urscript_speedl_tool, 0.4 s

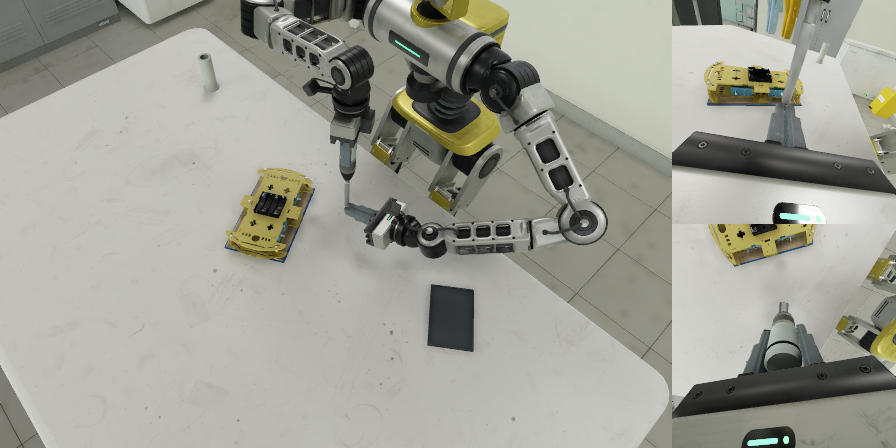R 19 786 763, -1 100 0, 28 0 96, 35. L 26 968 758, -81 20 55, 56 0 83, 2. Base. Camera 1822, -1 80 60, 100 1 0

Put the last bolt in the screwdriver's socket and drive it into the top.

speedl(in_tool([0.002, 0.000, 0.018, 0.00, 0.00, 0.00]), a=5) # right
rq_move(198) # right
speedl(in_tool([0.000, 0.000, 0.000, 0.00, 0.00, 0.00]), a=5) # left
rq_move(245) # left
set_base([0.000, 0.000, 0.000])
